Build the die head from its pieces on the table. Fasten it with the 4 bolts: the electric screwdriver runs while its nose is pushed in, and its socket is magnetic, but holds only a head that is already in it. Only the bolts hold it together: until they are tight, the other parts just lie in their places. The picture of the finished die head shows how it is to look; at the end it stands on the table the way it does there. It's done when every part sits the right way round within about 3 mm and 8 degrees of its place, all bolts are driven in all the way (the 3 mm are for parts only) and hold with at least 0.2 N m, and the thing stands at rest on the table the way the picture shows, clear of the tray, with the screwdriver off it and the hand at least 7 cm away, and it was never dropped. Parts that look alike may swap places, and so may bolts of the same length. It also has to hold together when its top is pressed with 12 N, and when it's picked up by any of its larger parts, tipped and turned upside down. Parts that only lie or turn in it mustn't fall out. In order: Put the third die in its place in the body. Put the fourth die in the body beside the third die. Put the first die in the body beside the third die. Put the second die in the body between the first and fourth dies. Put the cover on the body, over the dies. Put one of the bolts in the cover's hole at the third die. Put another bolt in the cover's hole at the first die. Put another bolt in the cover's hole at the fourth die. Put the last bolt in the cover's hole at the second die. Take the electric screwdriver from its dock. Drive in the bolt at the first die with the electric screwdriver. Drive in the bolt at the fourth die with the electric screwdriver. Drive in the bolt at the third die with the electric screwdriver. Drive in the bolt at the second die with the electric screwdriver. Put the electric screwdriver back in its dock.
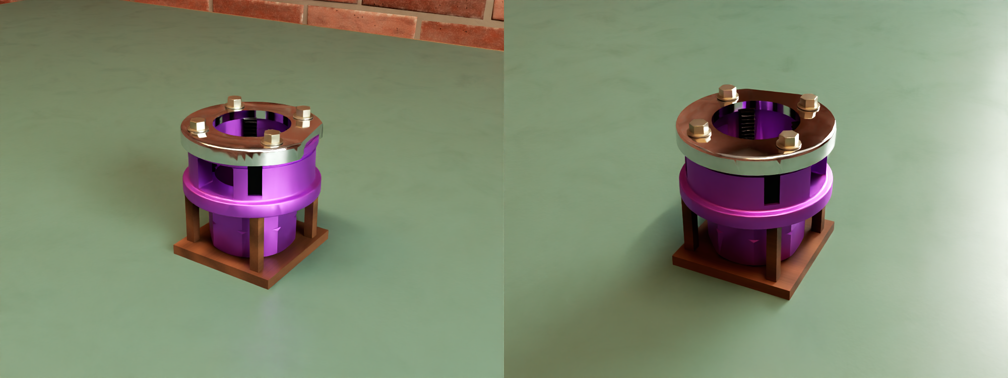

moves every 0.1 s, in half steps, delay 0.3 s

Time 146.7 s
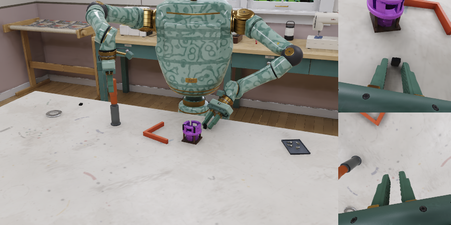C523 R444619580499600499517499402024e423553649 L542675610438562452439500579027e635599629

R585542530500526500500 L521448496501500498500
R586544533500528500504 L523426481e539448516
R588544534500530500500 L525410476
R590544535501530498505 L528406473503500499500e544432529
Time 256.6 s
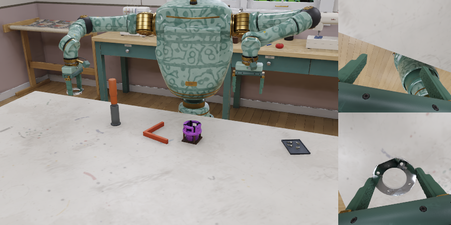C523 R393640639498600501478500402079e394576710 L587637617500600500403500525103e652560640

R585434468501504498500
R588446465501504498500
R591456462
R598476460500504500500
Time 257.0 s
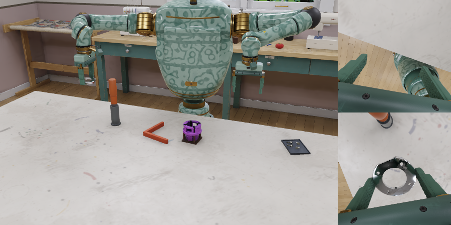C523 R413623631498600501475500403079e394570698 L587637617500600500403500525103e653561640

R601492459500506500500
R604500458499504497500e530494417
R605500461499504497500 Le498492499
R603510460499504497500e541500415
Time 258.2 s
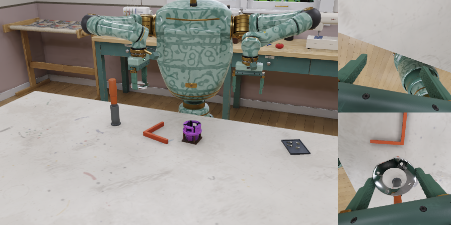C523 R473625606498600501465500406079e417567650 L587637617500600500403500525103e653561640

R591552464498504499500e585542457
R592552464498504499500
R592550466498504499500
R585548468498504499500
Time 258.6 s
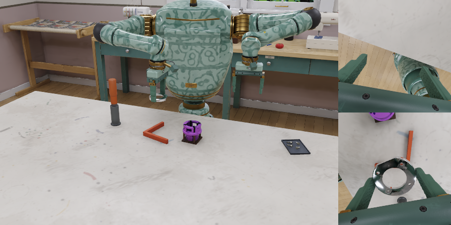C523 R493636598498600501462500408079e433573637 L587637617500600500403500525103e653561640

R576542468499504497500
R557530478
R536518487498502499500
R516510493
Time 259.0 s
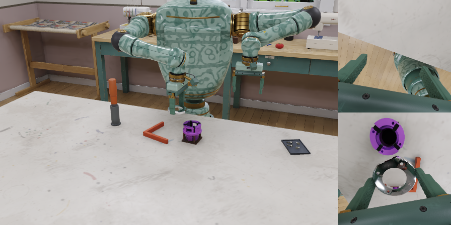C523 R512647590498600501458500409079e453581630 L587637617500600500403500525103e652560640

hold
hold
hold
hold
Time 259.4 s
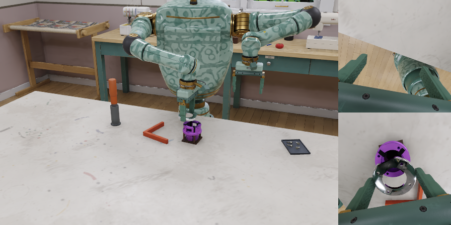C523 R521652587498600501457500410079e463585629 L587637617500600500403500525103e652560640

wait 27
R502498501
R505504498498500495500
R510510496494500489500
R515514495492500484500
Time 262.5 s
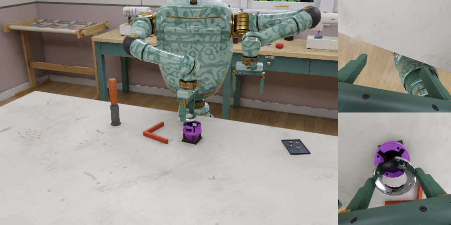C523 R520652587499600501457500410079e463585629 L587637617500600500403500525103e652560640

R518514494490500481500
R513510495492500484500
R508508497496500490500
R504508500
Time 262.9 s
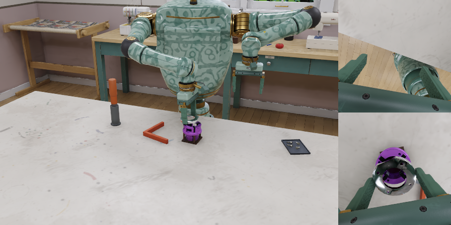C523 R523654585508600496457500410079e461588629 L587637617500600500403500525103e652560640

R503508499498500499500
hold
R503500499
R503500499502500505500
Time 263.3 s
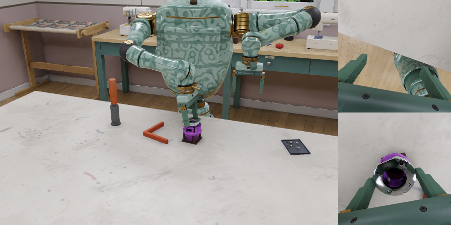C523 R525657584514599493457500410079e458592630 L587637617500600500403500525103e652560640

R502502501506500511500
R502502501507500514500
R502504501507500514500
R502504501505500513500
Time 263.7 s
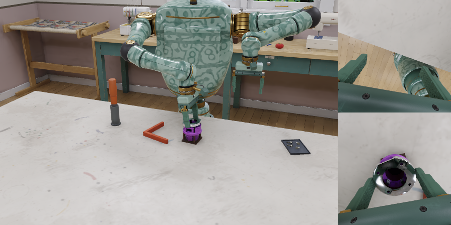C523 R525658584510599495457500410079e462591630 L587637617500600500403500525103e652560640

R500502500504500512500
R500502500503494508500
R500502500501492503500
R500502500498506499500
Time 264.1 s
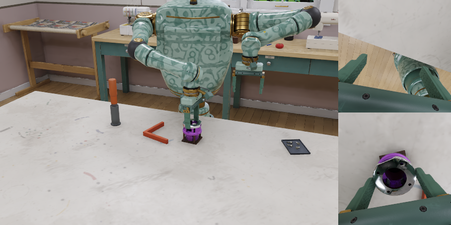C523 R525659584500600500457500410079e469589629 L587637617500600500403500525103e652560640

R499502502498516499500
R499502502500504500500
R500502500500490500500
R500502500500494500500
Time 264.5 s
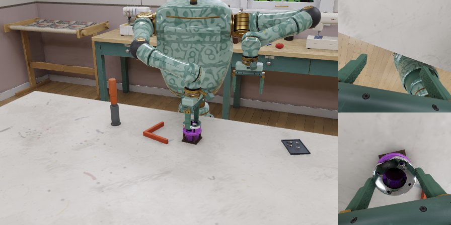C523 R525659584499600501455500411079e470589629 L587637617500600500403500525103e652560640

R500502500500502500500
hold
R499502502499500502517
hold
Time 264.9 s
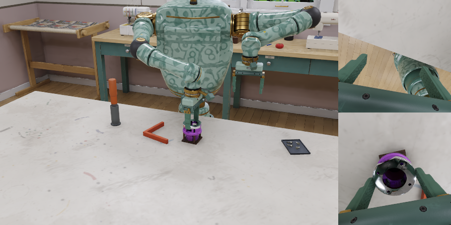C523 R525659584499600501457501410079e470589629 L587637617500600500403500525103e652560640

hold
hold
R500498500
R500492500
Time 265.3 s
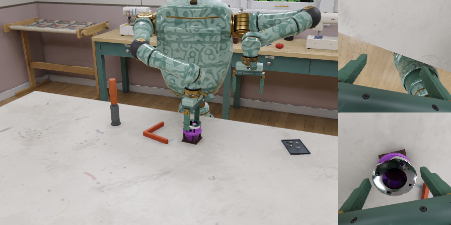C523 R525660584498600501457500410096e471589629 L587637617500600500403500525103e652560640

R500488500
R500484500
R499482502
R499488502
hold
